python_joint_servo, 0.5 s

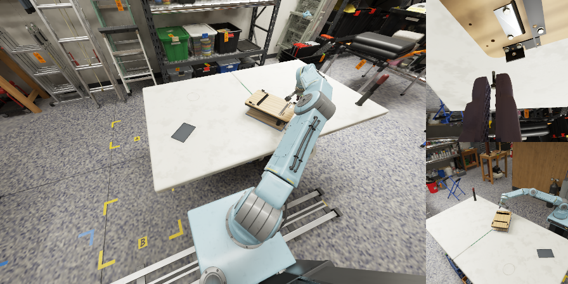R joints 59 64 35 42 -68 72 20, 543 -599 161, 11 -39 -91, 95 32 -3, 7. Torso joints 465. Base. Camera 11 159 686, 59 -21 -78, -34 -94 0
arm.servo_j([1.034, 1.125, 0.604, 0.739, -1.190, 1.265, 0.349])
arm.gripper.move(0.007)
torso.move(0.465)
base.move(0.000, 0.000, 0.000)

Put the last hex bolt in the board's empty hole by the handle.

arm.servo_j([1.034, 1.154, 0.598, 0.728, -1.187, 1.240, 0.355])
arm.gripper.move(0.008)
